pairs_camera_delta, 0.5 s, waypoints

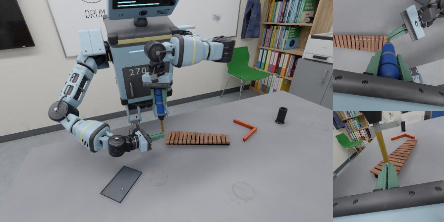R -25 114 829, 88 -15 46, 48 40 -78, 2. L -28 -39 745, 7 87 50, -96 -8 27, 34. Base. Camera 585, -7 -87 -49

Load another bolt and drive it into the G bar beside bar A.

R: position x=+0 y=-3 z=-1 rotation rx=+0.2 ry=+0.2 rz=-0.5 grip=-2 | L: position x=+0 y=-3 z=-2 rotation rx=-0.2 ry=-0.1 rz=+0.3 grip=-14 | base forward=+0 left=+0 turn_left=+0.0
